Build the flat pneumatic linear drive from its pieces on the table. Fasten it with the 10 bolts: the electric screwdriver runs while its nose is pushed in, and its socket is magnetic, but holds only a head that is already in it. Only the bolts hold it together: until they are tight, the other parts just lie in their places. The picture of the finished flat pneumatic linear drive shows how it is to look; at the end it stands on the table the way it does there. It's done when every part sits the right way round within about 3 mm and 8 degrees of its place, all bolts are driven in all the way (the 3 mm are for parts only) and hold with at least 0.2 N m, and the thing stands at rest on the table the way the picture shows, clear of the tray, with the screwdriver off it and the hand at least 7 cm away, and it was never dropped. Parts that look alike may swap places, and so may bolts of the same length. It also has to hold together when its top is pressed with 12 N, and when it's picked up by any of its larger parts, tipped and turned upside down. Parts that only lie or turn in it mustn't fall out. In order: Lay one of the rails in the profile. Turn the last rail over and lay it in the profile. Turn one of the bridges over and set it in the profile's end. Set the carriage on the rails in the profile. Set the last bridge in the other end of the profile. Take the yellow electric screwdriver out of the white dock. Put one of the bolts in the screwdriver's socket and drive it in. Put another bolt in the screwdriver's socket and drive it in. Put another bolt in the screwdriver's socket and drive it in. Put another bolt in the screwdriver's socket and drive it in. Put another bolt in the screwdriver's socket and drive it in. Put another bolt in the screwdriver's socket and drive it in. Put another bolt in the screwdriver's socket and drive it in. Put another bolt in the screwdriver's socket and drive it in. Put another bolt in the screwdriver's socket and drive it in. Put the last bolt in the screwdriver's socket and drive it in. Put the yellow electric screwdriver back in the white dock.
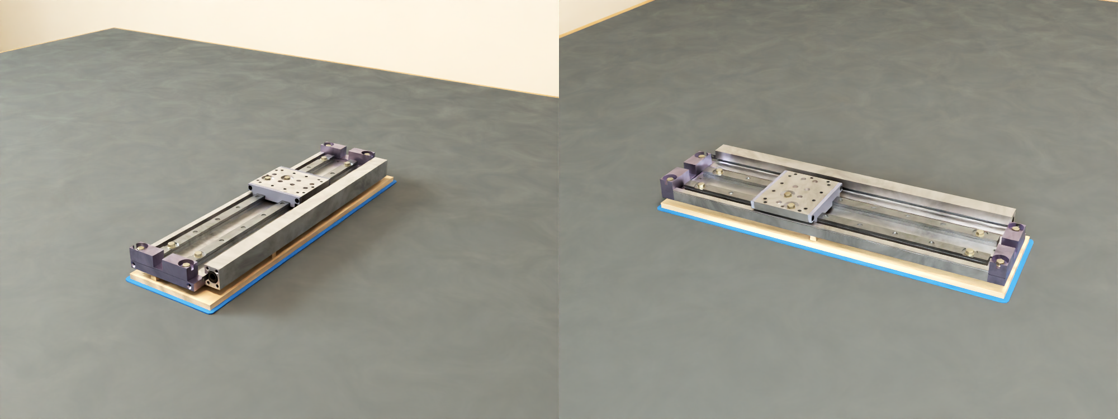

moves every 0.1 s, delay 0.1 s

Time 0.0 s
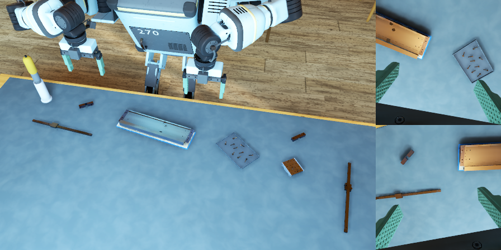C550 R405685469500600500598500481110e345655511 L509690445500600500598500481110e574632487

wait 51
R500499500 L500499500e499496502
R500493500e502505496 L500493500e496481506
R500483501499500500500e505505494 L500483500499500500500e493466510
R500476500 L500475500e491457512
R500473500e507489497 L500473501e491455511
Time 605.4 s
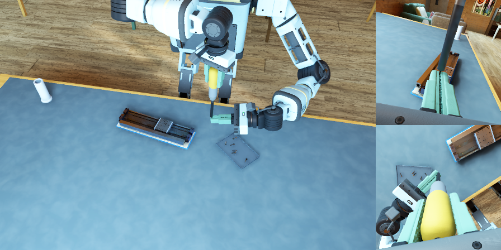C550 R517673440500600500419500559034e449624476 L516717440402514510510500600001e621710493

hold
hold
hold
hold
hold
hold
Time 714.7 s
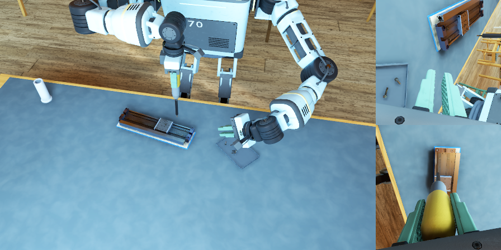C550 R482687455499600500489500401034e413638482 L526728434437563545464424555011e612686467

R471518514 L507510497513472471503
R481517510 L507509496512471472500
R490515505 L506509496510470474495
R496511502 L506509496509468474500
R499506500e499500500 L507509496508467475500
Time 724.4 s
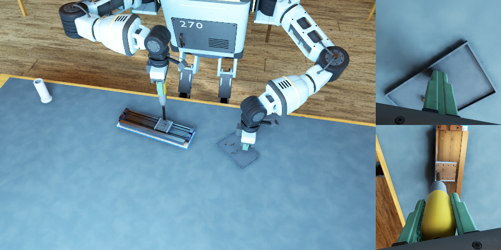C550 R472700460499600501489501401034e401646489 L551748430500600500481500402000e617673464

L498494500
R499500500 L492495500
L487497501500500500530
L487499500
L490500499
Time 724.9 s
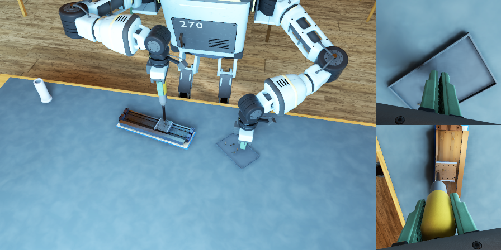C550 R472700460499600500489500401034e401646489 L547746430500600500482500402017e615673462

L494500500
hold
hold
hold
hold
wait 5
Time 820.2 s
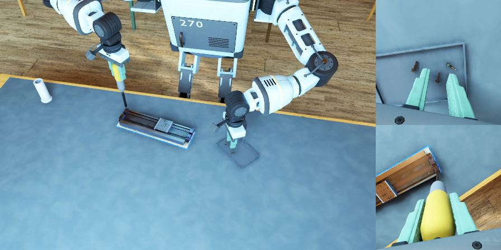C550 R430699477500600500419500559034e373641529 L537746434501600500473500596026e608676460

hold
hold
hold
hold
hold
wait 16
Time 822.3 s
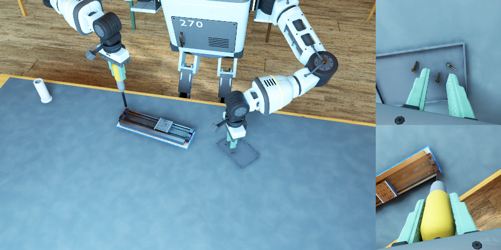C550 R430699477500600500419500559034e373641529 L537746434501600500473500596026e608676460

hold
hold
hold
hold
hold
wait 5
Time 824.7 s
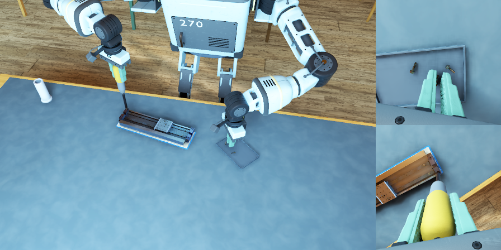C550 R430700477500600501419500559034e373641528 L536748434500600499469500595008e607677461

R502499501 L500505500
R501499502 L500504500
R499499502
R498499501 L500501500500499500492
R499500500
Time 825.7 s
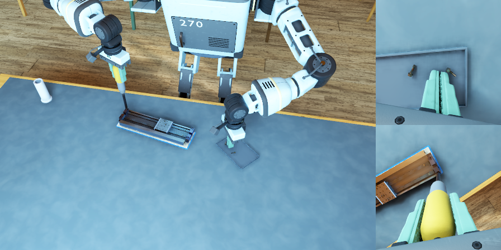C550 R430701477500600501419500559034e373641528 L536750434500600500468500595001e607678461

R500499501
hold
hold
R500500500
hold
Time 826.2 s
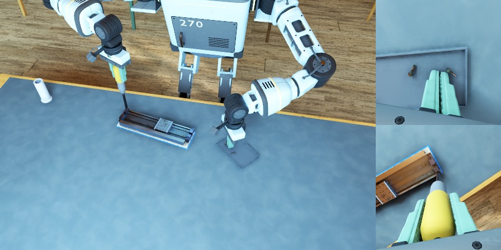C550 R430700477500600500419500559034e373641528 L536750434500600500468500595001e607678461

R500499500
hold
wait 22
R500501500 L500498500
R499504500 L500496500
R499505500 L500492499501497502500
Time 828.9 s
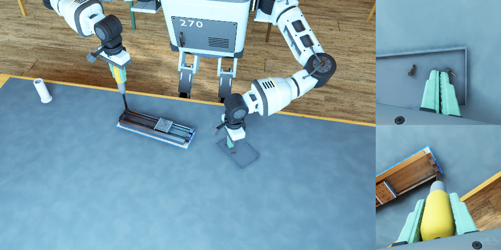C550 R430701477500600500419500559034e373642528 L536749434500600500468500595001e607677461

R500505500 L499489500503493503500
R501504500 L497487500506488505500
R501506500 L494487501509482508500
L493489502512476510500
R501504500 L492491503515473511500
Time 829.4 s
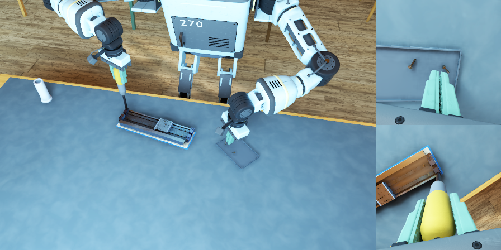C550 R430703477500600500419500559034e373642528 L535743435489599509448487585001e609677462

L491492503518471511500
R500504500 L490492503520471510500
L491492502522472508500
L491492502524473507500
L491491501525474506500
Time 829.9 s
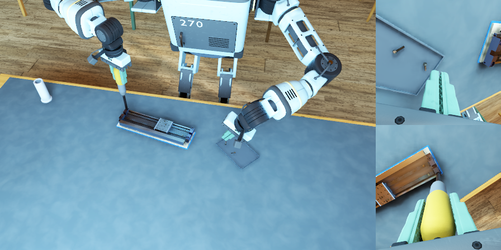C550 R430703477500600500419500559034e373643528 L529738436459585532419450530001e613682466

L492491502527475505500
L492490502528476504500
L492490502529478502500
L492489501531480501500
L492489501532482501500
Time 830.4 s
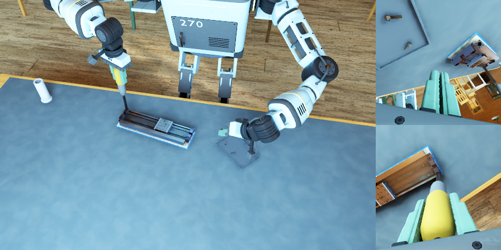C550 R430703477500600500419500559034e373643528 L526733437438563546422444471001e612686467

L493489501533484500500
L494489501534486499500
L494490502533488499500
R500504500 L493490503531490499500e492506500
R501504500 L491490504526493499500
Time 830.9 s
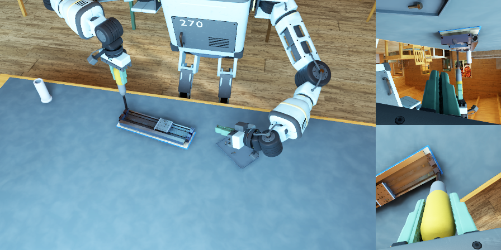C550 R430703477500600501419500559034e373643528 L522727438423530556437478426001e608691468

L490492505520496499500
L490496506513498499500
L491497506507499500500
L493498505
R500504500 L495499503
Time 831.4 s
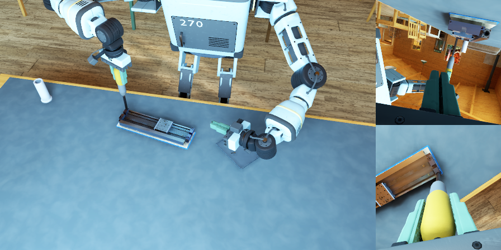C550 R431704477500600501419499559034e373643527 L517724441420515558441500419001e605693468

hold
R500504500
R500504500
hold
hold
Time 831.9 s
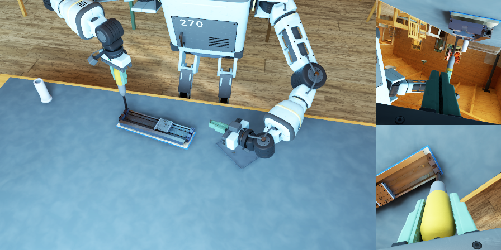C550 R430704477500600501419500559034e373643528 L516724441420515558441500419001e605693468

hold
R500504501
hold
hold
hold
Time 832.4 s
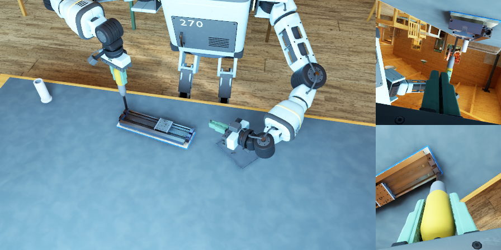C550 R430704477500600500419500559034e373643528 L516724441420515558441500419001e605693468

hold
hold
R500504500
hold
R500504500
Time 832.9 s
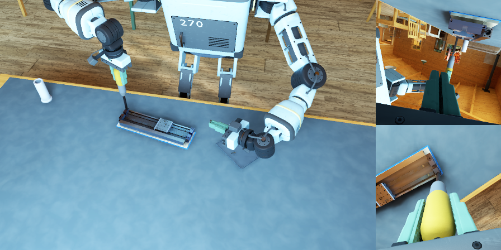C550 R430704477500600500419500559034e373643528 L516724441420515558441500419001e605693468

hold
hold
R500504501
hold
hold
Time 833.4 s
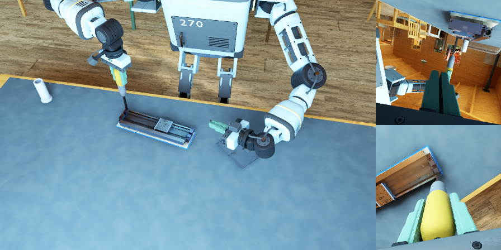C550 R430704477500600500419500559034e373643528 L516724441420515558441500419001e605693468

R500504500
hold
hold
hold
hold
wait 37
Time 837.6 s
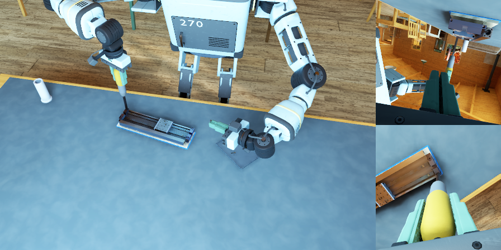C550 R430704477500600500419500559034e373643528 L516724441420515558441500419001e605693468

hold
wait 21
R500502500
R500500500
R500495500
R501489500
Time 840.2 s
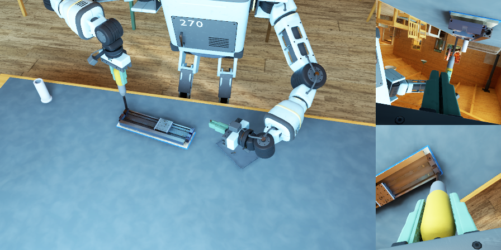C550 R430703477500600500419500559034e373643528 L516724441420515558441500419001e605693468

R502483499
R503477499
R507477497
R514479493e507487486
R523483489 Le501500500
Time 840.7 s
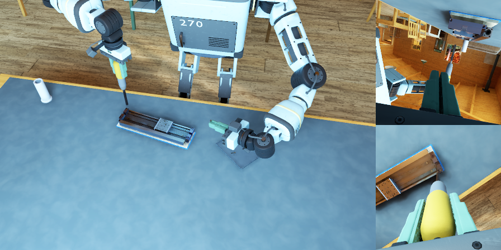C550 R433694476500600500419500559034e374640527 L516724441420515558441500419001e605693468

R533484484e518484466
R541487482 L501504502501500499500e504505500
R546481479e529479459 L500495498
R546489482
R545484479
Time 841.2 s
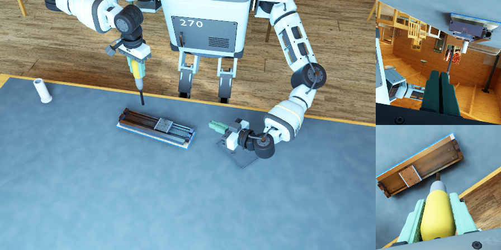C550 R453686467500600501419500559034e385633508 L516724441420515558441500419001e605693468

R543489480
R541487480e535488471
R541487480
R543488482
R544489482
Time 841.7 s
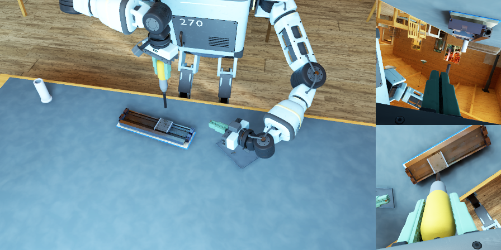C550 R476679457500600501419500559034e404626491 L516724441420515558441500419001e604693468

R544489479
R544489478
R544489479
R542490480
R537494482
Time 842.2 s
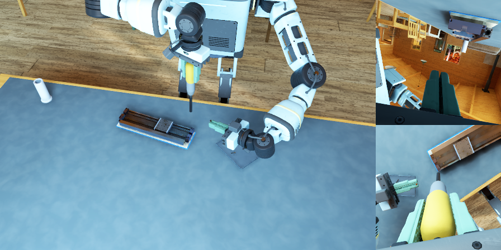C550 R500674446500600501419500559034e429623480 L516724441420515558441500419001e604693468

R531497484
R526499488
R520500492
R514501495
R507500497
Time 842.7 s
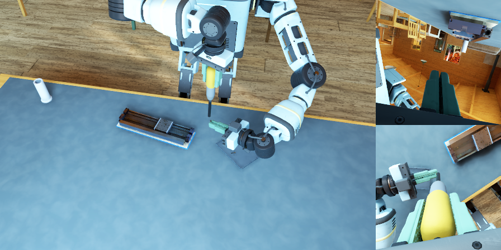C550 R515673440500600500419500559034e447623477 L516724441420515558441500419001e604693468

hold
R500499500
hold
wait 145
L500496499
L500492499
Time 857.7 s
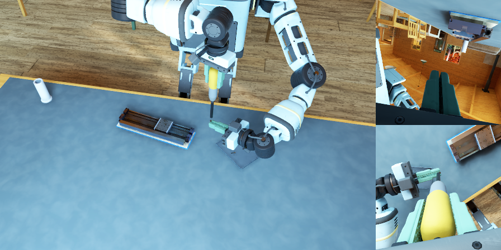C550 R517673440500600500419500559034e449624476 L516724441420515558441500419001e604693468

R500499500 L500489498499500500500
L500489498
L500491499
L499492499
L500495499
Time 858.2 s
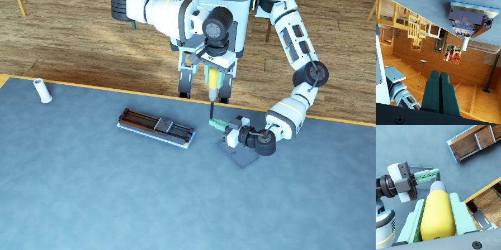C550 R517673439500600500419500559034e449624476 L516719440420516558441500419001e606690467

R500499500500499500500 L500497500
R500500500500490500500 L500498499
R500500501500480500500 L500498498
R500500501500476500500 L501499498
R500500501500475500500 L502499500
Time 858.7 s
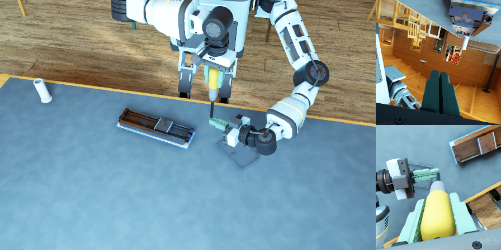C550 R517673440500600500409500542034e449624476 L516718439420516558441500419001e606690467

R500500501500475500500 L501499501
R500500501500474501500 L500499502
R500500501500474501500 L499499502
R500500500500475500500 L498500501
R500499500500475500500 L498500500
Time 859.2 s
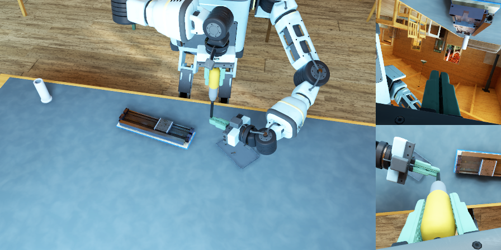C550 R517673440500600500400500501034e449626476 L516717440420516558441500419002e606690467

R500499500500475500500 L498500499
R501499501500475500500
R501499501500475499500 L500500499
R501499501501475499500 L501499499
R500499501501475499500 L502499500
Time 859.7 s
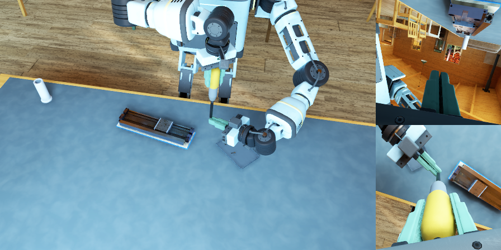C550 R517673440499600499413499451034e449628475 L516717440420515558441500419001e605690467

R500499501501474500500
R500500501501474500500
R500500500501475500500 L500500500
R500500500501475500500
R500499500501475500500 L500500500
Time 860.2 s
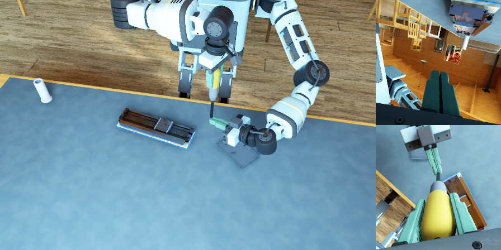C550 R517673440499600500445499416034e449629475 L516717440420516558441500419001e606690467

R500499500500475500500
R500499500500475500500
R501499500500476500500
R501499500500484500500
hold
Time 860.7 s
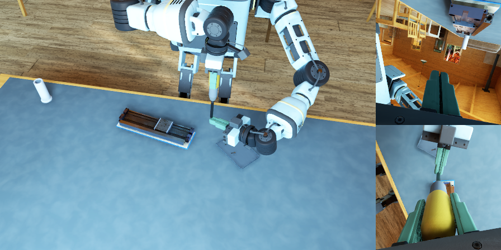C550 R517673440499600499484499401034e449630475 L516717440420515558441500419001e606690467

hold
hold
hold
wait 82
L500501501500500500515
L500501501500500500510
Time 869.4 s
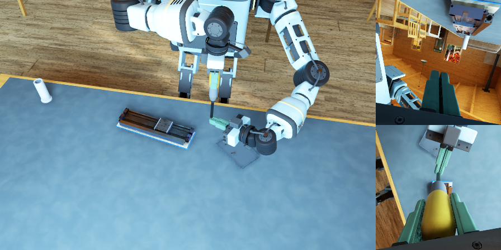C550 R517673440499600499489499401034e449630475 L516717440420515558441500419004e606690467

hold
hold
L501500499
L502500497
L504501496500500499500
L506503494499499496500
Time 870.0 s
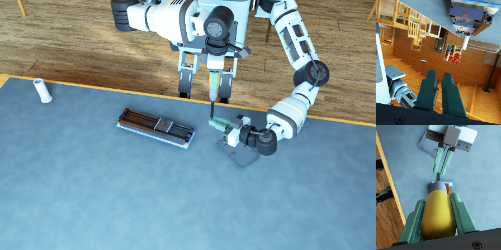C550 R517673440499600499489499401034e449630475 L517718439420515558441500419011e606690467

R497500501 L509506493498499492500
R492500502 L511509492497498487500
R484501505 L511513493496497480500
R475503508 L509515493495496475500
R467505512e465500505 L509517493493494473500
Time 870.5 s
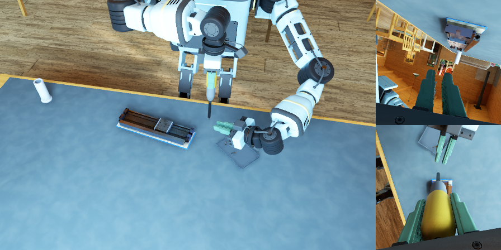C550 R513674441499600499489499401034e445631475 L522722436423533555445508417011e609685466

R458507514 L510517493492493472500
R452508515 L511517492492492471503
R450509517501500501500 L511517492492491472500
R451510517 L511517492491490473495
R452510516 L512516491490489473500
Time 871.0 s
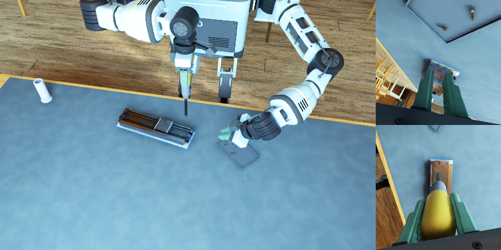C550 R491678448499600499489499401034e422633480 L527731432446574539465522409014e612673462

R452510515 L512515491489488474500
R451510515 L513515491488487475500
R450511516e459507531 L512514491487488477500
R450509516 L510514492488489480500
R451508516 L508514494490491484500
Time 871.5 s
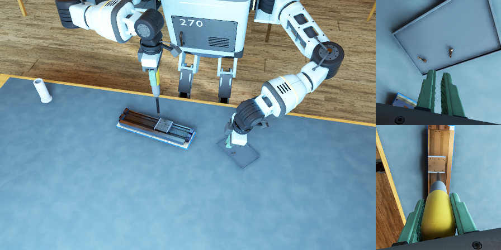C550 R464684456499600500489499401034e398638493 L534740427481597513495512401009e608664458

R451509515 L506513496493493488500
R453509514 L503510497496496493500
R455509514 L501508499498498496500
R460509512 L500505500
R466511509
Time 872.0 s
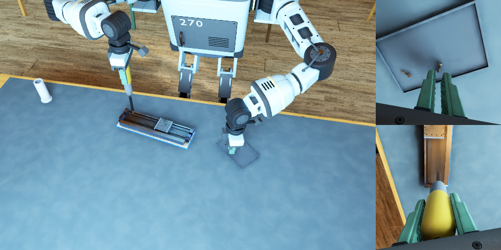C550 R438690463499600500489499401034e380644513 L536746425500600500507500400009e602664455

R475513506
R485514505
R493512503e496502508
R497508500
R499505498
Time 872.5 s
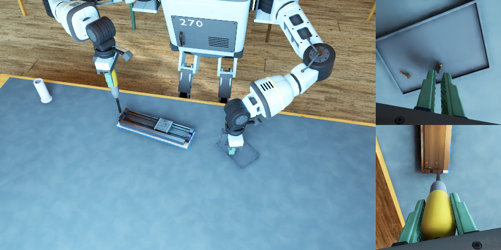C550 R426697466499600500489500401034e375647523 L537746425501600500507500400009e602665455

hold
hold
hold
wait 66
L500500500500500500491
R501501500 L503501500
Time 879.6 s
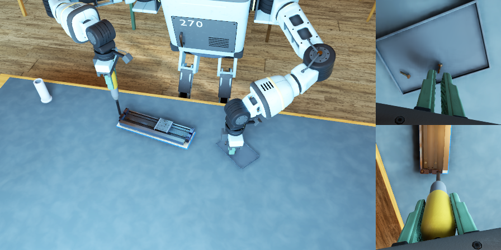C550 R426698466499600500489500401034e375647523 L537746425500600500507500400009e602664455

R501504500 L506501501
R501504500 L509502501500499500500
R501502500 L509503501
R500501499 L506504501500499500500
L503504500
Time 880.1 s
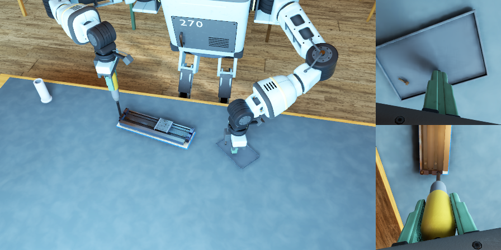C550 R426700466499600500489500401034e375648523 L540747425500600500508500400000e605665456

R500500499 L502504500
R502499500 L504502500
R502499501 L505501501
R501500502 L505500500
R499500502500500499500 L501497500
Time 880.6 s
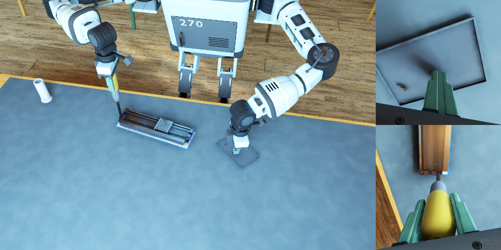C550 R427700466498600500489500401034e375648522 L541748425500600500509500400000e606665457

L496495500500500500530
R498499500 L491494500
R498499499 L489497499
R499499498 L491499499
R501499498
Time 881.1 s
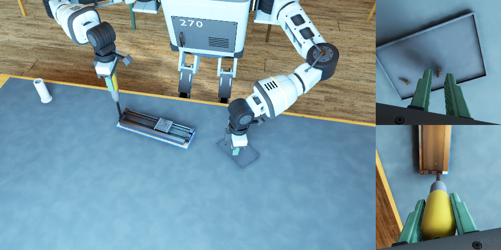C550 R426701466499600500489500401034e375648523 L538746425500600500509500400030e603665456

R502498499
R503498500
hold
R499500501
hold
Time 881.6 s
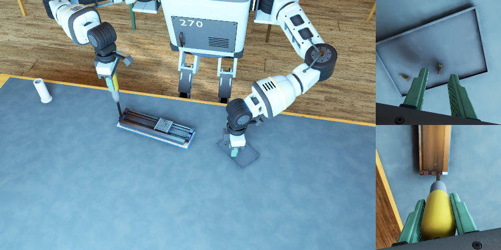C550 R426700465499600500489500401034e375648522 L538746425500600500509500400030e603665456

hold
hold
hold
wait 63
R500500500 L500500500500500500480
R500502500 L500501500
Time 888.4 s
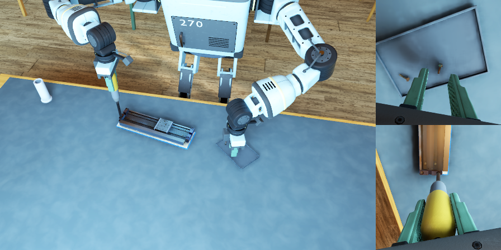C550 R426701466499600500489500401034e375648523 L538746425500600500509500400029e603665456

R501503500 L500502500
R501504500 L501502500
R500504500 L500502499500499500500
R500504500
R501505500 L499502500
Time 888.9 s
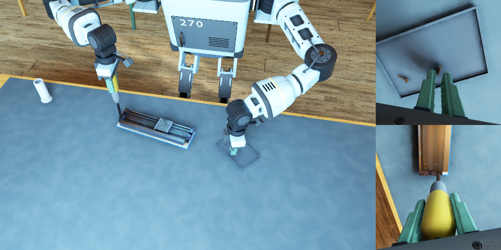C550 R426702466499600500489500401034e375649523 L538747425500600500509500400010e603665456

L500505500
L500507500499500500500
R500504500 L500506500
L500504500
hold
